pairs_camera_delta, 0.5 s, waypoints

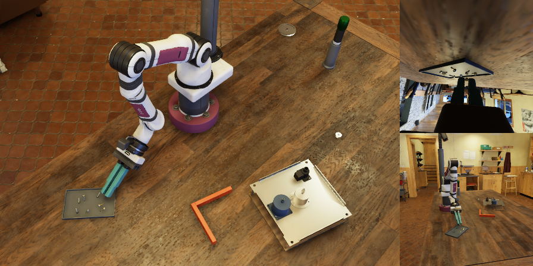R -267 169 1231, -53 85 2, 78 50 -38, 6. Camera 1880, 2 -61 -79

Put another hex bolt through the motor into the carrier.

position x=+82 y=+46 z=-181 rotation rx=-24.0 ry=-10.9 rz=-20.2 grip=-3
